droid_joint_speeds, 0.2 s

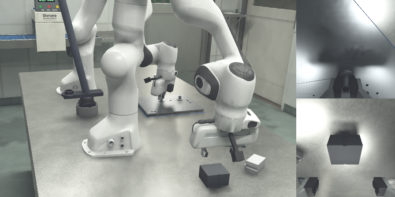R joints -35 7 -28 147 18 41 -161, 251 -716 116, 4 26 -97, -99 14 0, 80. L joints 32 25 12 136 -13 27 -175, 389 22 38, -8 9 -99, 78 63 0, 12. Camera -304 -1487 591, 36 88 -32, 93 -37 3

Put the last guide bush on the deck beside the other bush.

[0.00, 0.00, 0.00, 0.00, 0.00, 0.00, 0.00, 0.00, 0.05, 0.00, -0.04, 0.00, 0.05, -0.01, -0.03, 0.66]
